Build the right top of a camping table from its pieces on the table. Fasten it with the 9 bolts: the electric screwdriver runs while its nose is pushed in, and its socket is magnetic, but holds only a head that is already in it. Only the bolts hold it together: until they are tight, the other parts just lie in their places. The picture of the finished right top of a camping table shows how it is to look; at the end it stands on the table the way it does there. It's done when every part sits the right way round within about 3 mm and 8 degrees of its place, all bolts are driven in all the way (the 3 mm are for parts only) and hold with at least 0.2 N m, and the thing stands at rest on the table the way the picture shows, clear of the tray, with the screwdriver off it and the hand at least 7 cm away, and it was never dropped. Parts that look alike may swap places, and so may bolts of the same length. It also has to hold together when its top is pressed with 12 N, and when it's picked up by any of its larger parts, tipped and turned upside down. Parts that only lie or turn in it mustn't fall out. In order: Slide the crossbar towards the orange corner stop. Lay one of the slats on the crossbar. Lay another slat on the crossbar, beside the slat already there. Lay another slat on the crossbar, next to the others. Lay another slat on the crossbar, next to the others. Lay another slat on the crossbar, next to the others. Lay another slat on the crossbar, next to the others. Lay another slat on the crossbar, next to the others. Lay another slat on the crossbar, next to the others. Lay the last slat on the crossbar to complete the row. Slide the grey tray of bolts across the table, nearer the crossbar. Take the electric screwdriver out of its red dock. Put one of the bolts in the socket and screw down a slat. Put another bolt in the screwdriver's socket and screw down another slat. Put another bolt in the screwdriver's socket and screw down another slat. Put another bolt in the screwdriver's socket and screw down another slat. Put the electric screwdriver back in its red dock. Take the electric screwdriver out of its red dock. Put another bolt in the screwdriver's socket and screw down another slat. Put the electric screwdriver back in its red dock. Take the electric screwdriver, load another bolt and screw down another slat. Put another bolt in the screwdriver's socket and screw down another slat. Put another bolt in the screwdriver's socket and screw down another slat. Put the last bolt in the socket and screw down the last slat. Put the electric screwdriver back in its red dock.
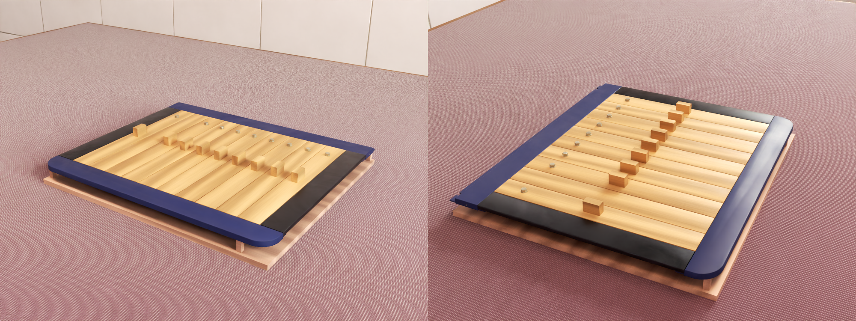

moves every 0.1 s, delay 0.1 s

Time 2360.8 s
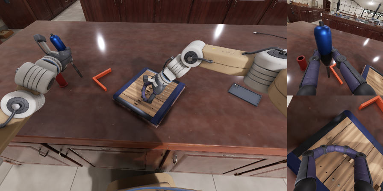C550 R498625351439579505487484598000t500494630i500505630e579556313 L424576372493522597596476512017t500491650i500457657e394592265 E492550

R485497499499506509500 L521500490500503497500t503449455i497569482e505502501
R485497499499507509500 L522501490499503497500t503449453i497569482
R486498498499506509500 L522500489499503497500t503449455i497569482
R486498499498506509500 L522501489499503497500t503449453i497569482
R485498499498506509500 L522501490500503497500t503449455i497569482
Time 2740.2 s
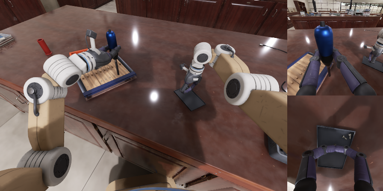C550 R558633365500600501584499554000t500494629i500505630e571569310 L473572368550521584586495450014t500492650i500461657e434598270 E492550

R498493498501500500500 Lt504450458i496566481
R497492499 Lt504451459i496566481
R495491501502501501500 L498499499500501499500t504450458i496566481
R493490504503501502500 Lt504451459i496566481
R490489506505501503500 L497499499500501499500t504450458i496566481
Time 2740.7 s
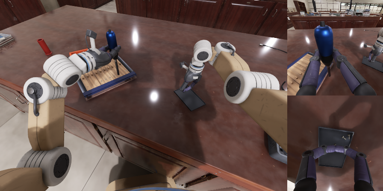C550 R557630366499600503584499554000t500494629i500505630e571568310 L473572368551521584586494449014t500492650i500461657e434598270 E492550

R488489507506501504500 L498498498500502499500t504451459i496566481
R486491508506501504500 L497498498499502499500t504450458i496566481
R485493510507501504500 L497498499499502498500t504451459i496566481
R483495511508500505500e494512495 L497499499500502498500t504450458i496566481
R482495511508500505500 L497500499500502498500t504451459i496566481
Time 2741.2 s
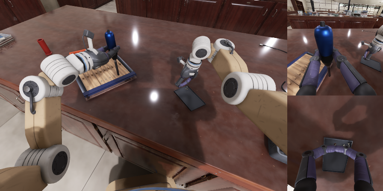C550 R551627372493599513585499552000t500494629i500505630e569569310 L472573368554521582584491447014t500492650i500461657e433597271 E492550

R481495510509499505500 L496500498499502498500t504450458i496566481
R480495510509499505500 L495499498499502498500t504451459i496566481
R480496509508499505500 L496499499499503497500t504450458i496566481
R481496509508498505500 L496499499499503497500t504451459i496566481
R481496507508497506500 L496499499499503497500t504450458i496566481
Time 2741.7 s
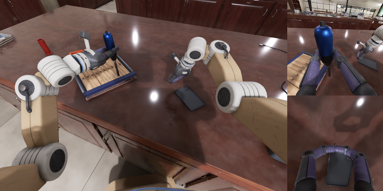C550 R541625379485595526585499553000t500494629i500505630e566575307 L471574369558519579582487444014t500492650i500461657e431597272 E492550

R480495506508497506500 L495500499499504497500t504451459i496566481
R478495506509497506500 L495500500500504496500t504450458i496566481
R476496505509496506500 L495500499499504496500t504451459i496566481
R477496503508496506500 L494501499499504496500t504450458i496566481
R477496502508496506500 L493501499499505495500t504451459i496566481
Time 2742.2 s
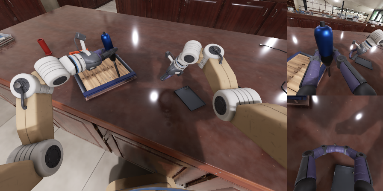C550 R528624384473588539581499558000t500494629i500505629e565581304 L468575369565516575576480438014t500492650i500461657e427595273 E492550

R476496502508496506500 L493501499499505495500t504450458i496566481
R475496501508495506500i500495497 L493500499498505495500t504451459i496566481
R474496499508494507500 L494500499499504496500t504450458i496566481
R474496497507494507500 L495500499499504496500t504451459i496566481
R473496496507494507500 L496501499499504496500t504450458i496566481
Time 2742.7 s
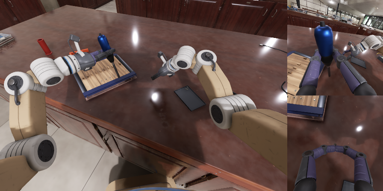C550 R516623385461579547577499564000t500494629i500505629e563584301 L466576369571512569569472433014t500492650i500461657e424593275 E492550

R474497495507494507500 L495500500499504496500t504451459i496566481
R474497493507493507500 L495500500499503497500t504450458i496566481
R475496491507493507500 L496500499499503497500t504451459i496566481
R475496490506493507500 L497499498499503497500t504450458i496566481
R474497488506493507500t500502499 L497499499500503497500t504451459i496566481
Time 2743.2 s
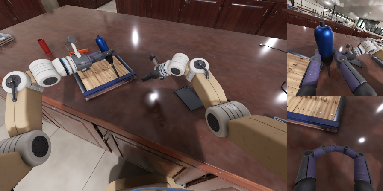C550 R502622383447568551569500573000t500494629i500505629e561589298 L463577370576508564563466430014t500491650i500461657e420591277 E492550

R473497487506493507500 L497499499500503498500t504450458i496566481e489494503
R474497485506493507500 L497500499499502498500t504451459i496566481
R475496485506492507500 L497500499499502498500t504450458i496566481
R478497484505493507500 L498499499500502498500t504451459i496566481
R478498483504493507500 L498499498500502499500t504450458i496566481
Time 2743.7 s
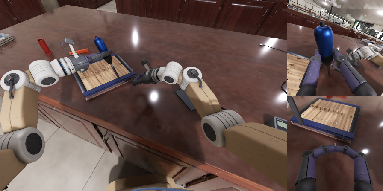C550 R488620377433556549559499581000t500495629i500505629e558593293 L462578370580506560557462428014t500491650i500461657e417589278 E492550

R478498481504492507500 L499499498500501499500t504451459i496566481
R480497483504493507500 L499498499500501499500t504450458i496566481
R483498484504494506500e499502497 L500498499499501499500t504451459i496566481
R487498487503495505500 L500498499499501499500t504450458i496566481
R491498490502496504500 L500498499t504451459i496566481
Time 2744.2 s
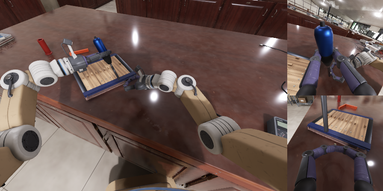C550 R476620368421543543548499588000t500495629i500504629e556597289 L461579370581504558554460426014t500491650i500461657e415587279 E492550

R493498492 Lt504450458i496566481
R496498494501498501500 L500498498500501500500t504451459i496566481
R498498496 Lt504450458i496566481
Lt504451459i496566481
Lt504450458i496566481
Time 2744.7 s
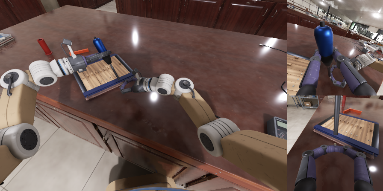C550 R473620365418540541544499590000t500495629i500504629e555597288 L460579370582503557553459426014t500491650i500461657e414587280 E492550

Lt504451459i496566481
Lt504450458i496566481
Lt504451459i496566481
Lt504450458i496566481
Lt504451459i496566481
L501498498t504450458i496566481
Lt504451459i496566481 B501502500
Lt504450458i496566481 B507511500
Lt504451459i496566481 B515525500
R497499500500500500500 Lt504450458i496566481 B522537500
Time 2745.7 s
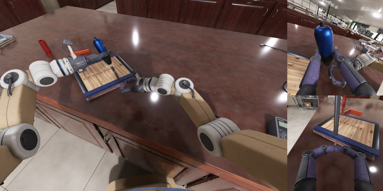C550 R473619366418539541544499590000t500495629i500504629e555597288 L460578370582504557553459426014t500492650i500461657e414587280 E492550

Lt504451459i496566481 B526544500
R499499499 Lt504450458i496566481 B526544501
L503497497501500500500t504451459i496566481 B522538501
Lt504450458i496566481 B516527500
Lt504451459i496566481 B508514500
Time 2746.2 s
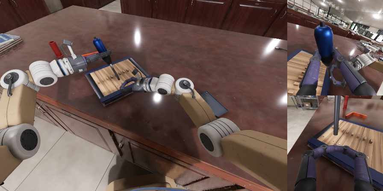C550 R474620365418540541544499590000t500495629i500504629e558597287 L461579370582503557553459426014t500491650i500461657e417587278 E492550

Lt504450458i496566481
Lt504451459i496566481
Lt505450458i496566481
Lt504451459i496566481
Lt505450458i496566481
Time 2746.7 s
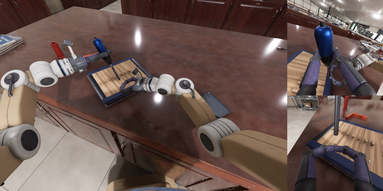C550 R473620365418539541544499590000t500495629i500504629e555597288 L461579370582503557553459426014t500491650i500461657e415587279 E492550

Lt504451459i496566481
Lt505450458i496566481
Lt504451459i496566481
Lt505450458i496566481
Lt504451459i496566481
Lt505450458i496566481
Lt504451459i496566481
Lt505450458i496566481
Lt504451459i496566481
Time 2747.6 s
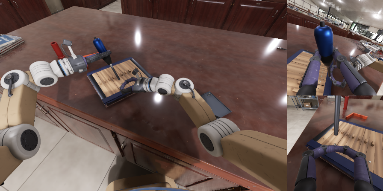C550 R473620365418539541544499590000t500495629i500504630e555597288 L461579370582503557553459426014t500491650i500461657e415587279 E492550

Lt505450458i496566481
Lt504451459i496566481
Lt505450458i496566481
Lt504451459i496566481
Lt505450458i496566481
Lt504451459i496566481
Lt505450458i496566481
Lt504451459i496566481
Lt505450458i496566481
Lt505451459i496566481
Lt505450458i496566481
Lt505451459i496566481
Lt505450458i496566481
Lt505451459i496566481
Lt505450458i496566481
Lt505451459i496566481
Lt505450458i496566481
Lt505451459i496566481
Lt505450458i496566481
Lt505451459i496566481
Lt505450458i496566481
Lt505451459i496566481
Lt505450458i496566481
Lt505451459i496566481
Lt505450458i496566481
Lt505451459i496566481
Lt505450458i496566481
Lt505451459i496566481
Lt505450458i496566481
Lt505451459i496566481
Lt505450458i496566481
Lt505451459i496566481
Lt505450458i496566481
Lt505451459i496566481
Lt505450458i496566481
Lt505451459i496566481
Lt505450458i496566481
Lt505451459i496566481
Ri500496498 Lt505450458i496566481
Lt505451459i496566481
Lt505450458i496566481
Lt505451459i496566481
Lt505450458i496566481
Lt505451459i496566481
Lt505450458i496566481
R501499499t500503499 L501498498t505451459i496566481
R501500499 L502500498501500501500t505450458i496566481
R500501499 L503501498501500502500t505451459i496566481
R500502499 L503503497t505450458i496566481
R500502499t500502498 L503505497500500502500t505451459i496566481
R501504498 L504506497501500502500t505450458i496566481
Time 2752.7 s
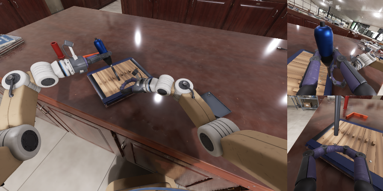C550 R473621366418539541544499590000t500495629i500504630e555597288 L461581370582504557554461426014t500491650i500461657e415588279 E492550

R500505498 L504507497501500502500t505451459i496566481
R500506498 L504508497t505450458i496566481
R500505499 L503509497500500501500t505451459i496566481
R501507498 L503509497501500501500t505450458i496566481
R501507498 L502508497t505451459i496566481
